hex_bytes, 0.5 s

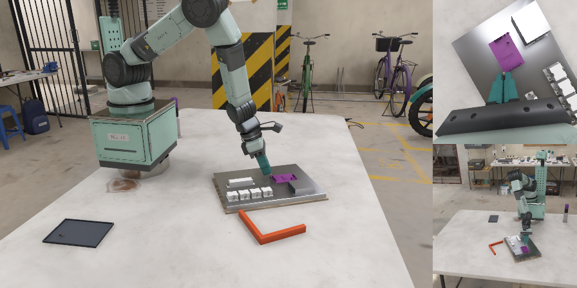R 157 461 903, 38 92 -6, -15 -1 -99, 6. Camera 1271, -1 37 93, 100 2 0

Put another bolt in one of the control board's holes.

7FC81E822800800800F0B
